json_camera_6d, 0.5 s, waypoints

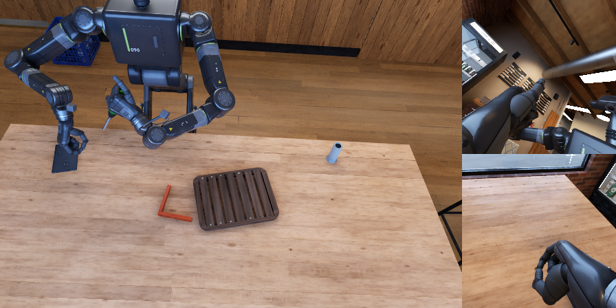R -576 -18 1254, 49 55 68, -52 80 -28, 0, tips 18 40 105, 19 53 107, 6 45 63, -10 43 56, -22 41 51. L -375 -244 1073, -28 -88 39, 68 11 73, 0, tips 65 -95 79, 22 -34 67, 5 -31 64, -11 -27 59, -28 -39 73. Base. Camera 1881, 6 -61 -79
{"right": {"position": [-0.576, -0.018, 1.254], "rotation": [0.700, 0.218, -0.680, -0.523, 0.804, -0.281], "gripper": 0.000, "thumb": [0.018, 0.040, 0.105], "index": [0.019, 0.053, 0.107], "middle": [0.006, 0.045, 0.063], "ring": [-0.010, 0.043, 0.056], "little": [-0.022, 0.041, 0.051]}, "left": {"position": [-0.375, -0.244, 1.073], "rotation": [0.677, -0.469, -0.567, 0.680, 0.106, 0.725], "gripper": 0.000, "thumb": [0.065, -0.095, 0.079], "index": [0.022, -0.034, 0.067], "middle": [0.005, -0.031, 0.064], "ring": [-0.011, -0.027, 0.059], "little": [-0.028, -0.039, 0.073]}, "base": [0.000, 0.000, 0.000]}

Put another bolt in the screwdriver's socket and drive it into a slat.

{"right": {"position": [-0.565, -0.026, 1.243], "rotation": [0.719, 0.045, -0.693, -0.306, 0.917, -0.257], "gripper": 0.001, "thumb": [0.019, 0.045, 0.103], "index": [0.020, 0.049, 0.104], "middle": [0.006, 0.045, 0.062], "ring": [-0.010, 0.044, 0.056], "little": [-0.021, 0.041, 0.051]}, "left": {"position": [-0.376, -0.244, 1.073], "rotation": [0.677, -0.473, -0.564, 0.680, 0.109, 0.726], "gripper": 0.000, "thumb": [0.064, -0.095, 0.079], "index": [0.022, -0.036, 0.062], "middle": [0.005, -0.035, 0.059], "ring": [-0.012, -0.030, 0.055], "little": [-0.028, -0.039, 0.070]}, "base": [0.000, 0.000, 0.000]}
